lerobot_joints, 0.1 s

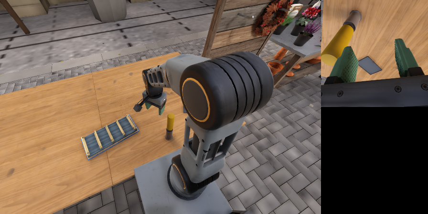R joints -2 1 129 1 52 55, 378 12 254, -4 1 -100, 80 60 -3, 62. Torso joints 514. Base. Camera 9 138 774, 56 -23 -79, -38 -92 0
{"j1.pos": -1.9, "j2.pos": 1.2, "j3.pos": 128.6, "j4.pos": 0.6, "j5.pos": 52.2, "j6.pos": 54.6, "grip.pos": 66, "t1.pos": 513.6, "forward.pos": 0.0, "left.pos": 0.0, "turn_left.pos": 0.0}

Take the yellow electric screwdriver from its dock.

{"j1.pos": 7.0, "j2.pos": -3.6, "j3.pos": 130.0, "j4.pos": 5.4, "j5.pos": 60.9, "j6.pos": 38.6, "grip.pos": 66, "t1.pos": 513.5, "forward.pos": 0.0, "left.pos": 0.0, "turn_left.pos": 0.0}
